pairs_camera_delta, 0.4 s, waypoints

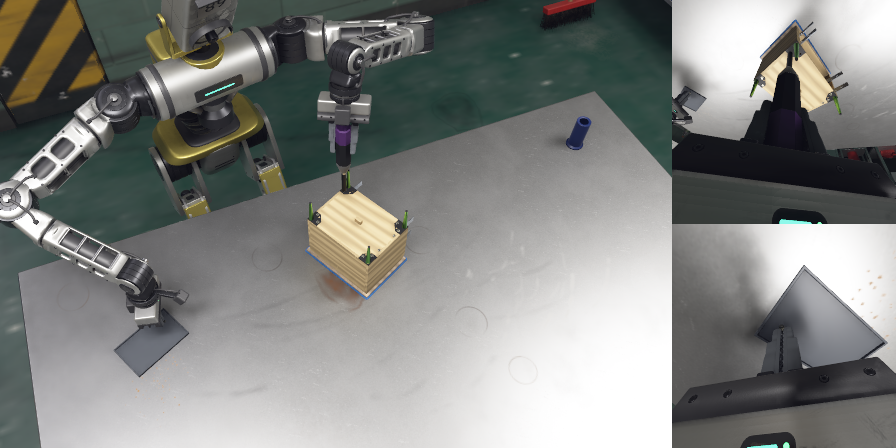R -421 229 1516, 1 57 82, 13 81 -57, 2. L 16 -172 1426, -2 80 60, 99 9 -8, 34. Base. Camera 2148, -1 -57 -82

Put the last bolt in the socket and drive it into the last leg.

R: position x=+5 y=-11 z=-16 rotation rx=+0.2 ry=+0.3 rz=+0.6 grip=-1 | L: position x=+0 y=+1 z=+2 rotation rx=+0.5 ry=-0.5 rz=-0.6 grip=-10 | base forward=+0 left=+0 turn_left=+0.0
